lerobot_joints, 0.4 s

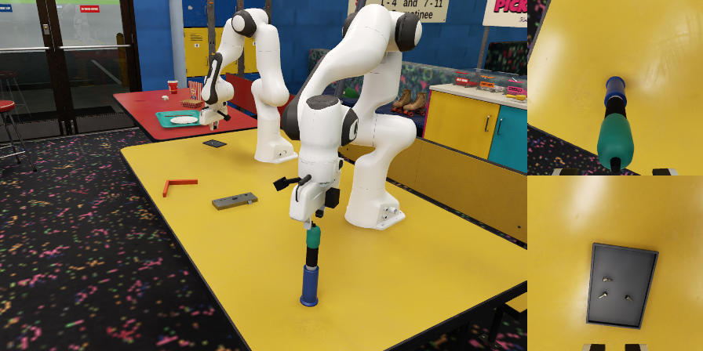R joints -2 4 -60 162 10 17 -191, 218 -692 95, 0 0 -100, 87 50 0, 14. L joints -43 1 10 131 0 48 -92, 496 637 247, 0 0 -100, -87 -50 0, 52. Camera 1015 1326 711, -45 -81 -39, -88 48 1
{"right_j1.pos": -1.7, "right_j2.pos": 3.5, "right_j3.pos": -60.4, "right_j4.pos": 161.8, "right_j5.pos": 10.0, "right_j6.pos": 16.8, "right_j7.pos": -191.3, "right_grip.pos": 17, "left_j1.pos": -42.8, "left_j2.pos": 0.8, "left_j3.pos": 10.4, "left_j4.pos": 131.1, "left_j5.pos": -0.3, "left_j6.pos": 47.9, "left_j7.pos": -92.1, "left_grip.pos": 65}

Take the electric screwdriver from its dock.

{"right_j1.pos": -1.7, "right_j2.pos": 3.5, "right_j3.pos": -60.4, "right_j4.pos": 161.8, "right_j5.pos": 9.9, "right_j6.pos": 16.8, "right_j7.pos": -191.3, "right_grip.pos": 17, "left_j1.pos": -42.5, "left_j2.pos": 4.0, "left_j3.pos": 10.1, "left_j4.pos": 132.9, "left_j5.pos": -1.1, "left_j6.pos": 43.0, "left_j7.pos": -91.4, "left_grip.pos": 65}
